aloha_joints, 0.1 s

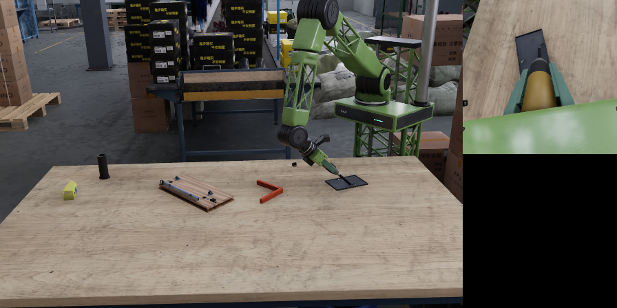R joints -14 54 110 28 60 10, 626 244 92, -68 24 -69, 33 95 0, 34. Torso joints 698. Base. Camera 1980 1373 845, -56 -74 -37, -79 61 -3
[-0.248, 0.940, 1.925, 0.485, 1.042, 0.171, 0.32, 0.698, 0.000, 0.000, 0.000]

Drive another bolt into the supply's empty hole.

[-0.255, 0.932, 1.948, 0.491, 1.014, 0.166, 0.23, 0.698, 0.000, 0.000, 0.000]
